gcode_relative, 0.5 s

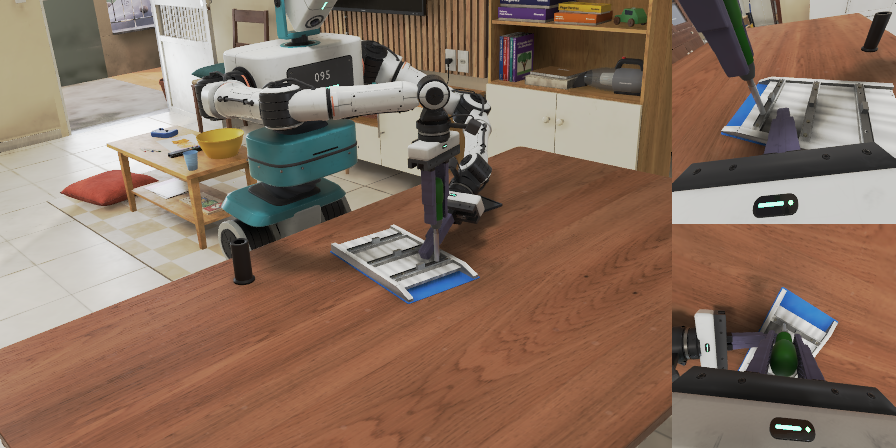R 570 -58 133, 1 0 -100, 21 -98 0, 35. L 528 -47 29, 19 -86 -46, -98 -21 -1, 0. Base. Camera 1553 -1097 722, -73 57 -39, 64 77 -7

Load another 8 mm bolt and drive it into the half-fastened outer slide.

T1 G91 G1 X0.0 Y0.0 Z0.0 A0.0 B0.0 C0.0 S0.0
T2 G91 G1 X0.6 Y-0.3 Z-0.5
